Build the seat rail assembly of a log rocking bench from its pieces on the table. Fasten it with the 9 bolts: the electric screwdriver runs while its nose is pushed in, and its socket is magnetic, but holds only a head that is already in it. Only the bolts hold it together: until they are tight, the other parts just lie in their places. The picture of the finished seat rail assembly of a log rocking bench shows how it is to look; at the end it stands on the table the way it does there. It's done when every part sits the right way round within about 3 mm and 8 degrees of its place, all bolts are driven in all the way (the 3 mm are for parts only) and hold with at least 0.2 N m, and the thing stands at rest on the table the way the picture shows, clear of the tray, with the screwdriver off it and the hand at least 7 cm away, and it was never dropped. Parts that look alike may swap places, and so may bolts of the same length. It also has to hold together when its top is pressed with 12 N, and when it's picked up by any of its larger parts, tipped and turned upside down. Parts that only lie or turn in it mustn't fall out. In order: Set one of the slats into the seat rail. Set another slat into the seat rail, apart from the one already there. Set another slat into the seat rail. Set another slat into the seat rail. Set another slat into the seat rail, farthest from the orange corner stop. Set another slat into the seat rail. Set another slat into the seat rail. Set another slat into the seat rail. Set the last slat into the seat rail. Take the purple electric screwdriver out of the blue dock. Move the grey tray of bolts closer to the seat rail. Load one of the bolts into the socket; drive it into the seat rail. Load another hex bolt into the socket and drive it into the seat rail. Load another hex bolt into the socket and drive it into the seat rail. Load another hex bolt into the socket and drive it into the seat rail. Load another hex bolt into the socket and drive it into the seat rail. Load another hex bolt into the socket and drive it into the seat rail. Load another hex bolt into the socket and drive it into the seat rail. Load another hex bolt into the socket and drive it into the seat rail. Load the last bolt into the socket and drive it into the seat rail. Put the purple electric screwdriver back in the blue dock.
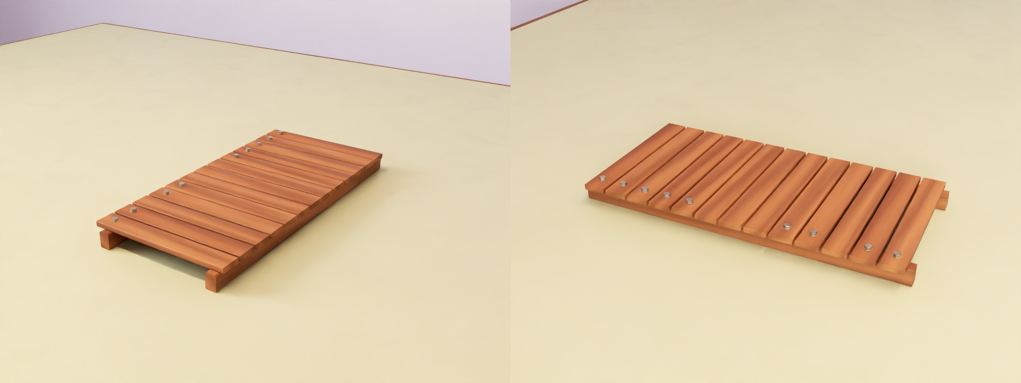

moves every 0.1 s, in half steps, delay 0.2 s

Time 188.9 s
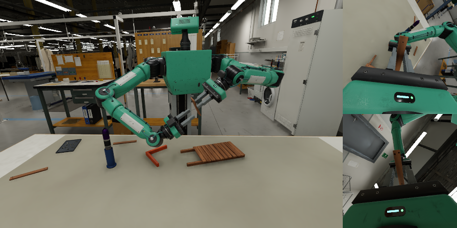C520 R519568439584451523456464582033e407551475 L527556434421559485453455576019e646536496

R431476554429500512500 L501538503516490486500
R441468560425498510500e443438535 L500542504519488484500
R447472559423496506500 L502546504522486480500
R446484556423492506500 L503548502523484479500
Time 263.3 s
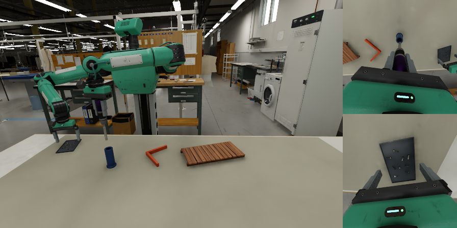C520 R337622478500600500402500483110e279535544 L420561426500600500406500534029e505500465

R502516501
R502506501
hold
hold
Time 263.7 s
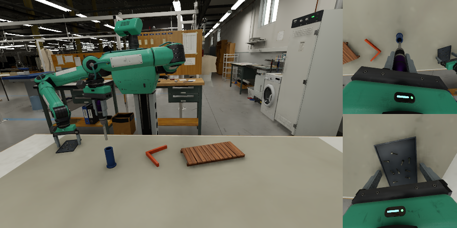C520 R337628478500600500401500483110e280537543 L420561426500600500406500535029e505500465

hold
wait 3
R502498501500500500460
R502498501500500500460
R502498501500500500460
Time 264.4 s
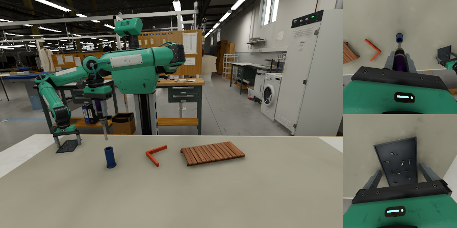C520 R337628478500600500401500483102e280537543 L420561426500600500406500534029e505500465

R503498502500500500490
R503498502500500500490
R502498504500500500490
hold
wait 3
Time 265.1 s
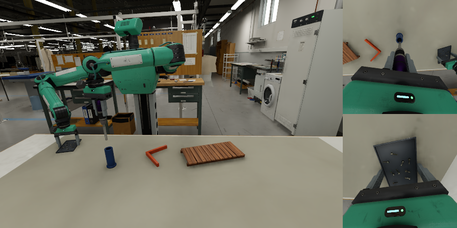C520 R337628478500600500401500483096e280537543 L420561426500600500406500534029e505500465

hold
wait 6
R502494501
R502478501
R503458502
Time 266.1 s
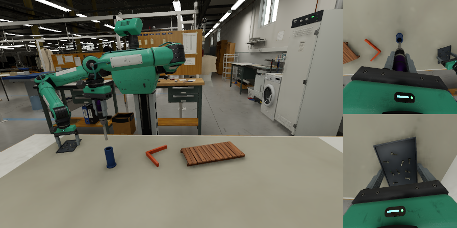C520 R337628478500600500401500483096e280537543 L420561426500600500406500534029e505500465

R509436501
R519422500499500502500
R539434501
R558454501e512496465
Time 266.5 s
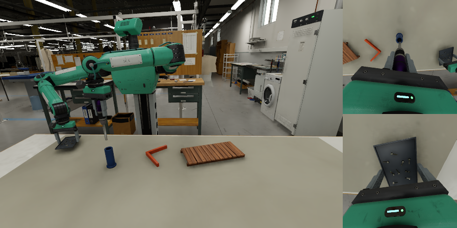C520 R338618479500600500401500483096e279534544 L420561426500600500406500535029e505500466

R571474504
R573482503
R575490504
R577492505
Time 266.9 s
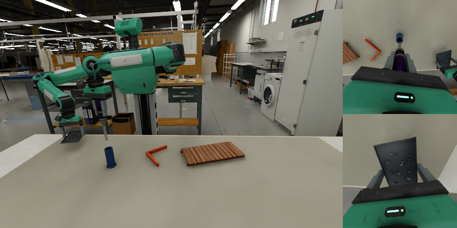C520 R352612479500600500401500483096e282535537 L420561425500600500406500534029e505499465

R577492505e533518443
R575492504
R576494503
R575496504
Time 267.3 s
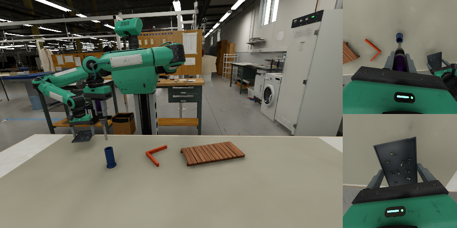C520 R367612479500600500401500483096e289539525 L420561426500600500406500535029e505500466

R574498506e546520444
R574500506 Le493496500
R571510504
R565520505
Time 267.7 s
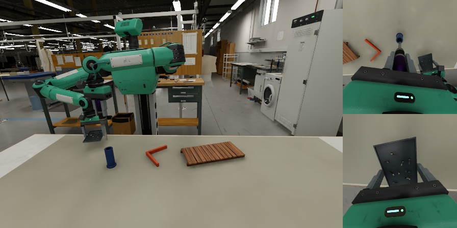C520 R383613480500600500401500483096e298544514 L420561426500600500406500534029e505499466

R548534506
R526542504
R510542504
R501530503
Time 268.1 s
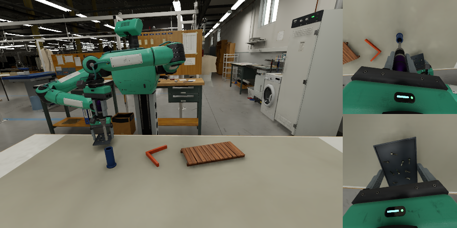C520 R393621480500600500401500483096e306551509 L420561426500600500406500535029e505499466

R501512503
hold
hold
hold
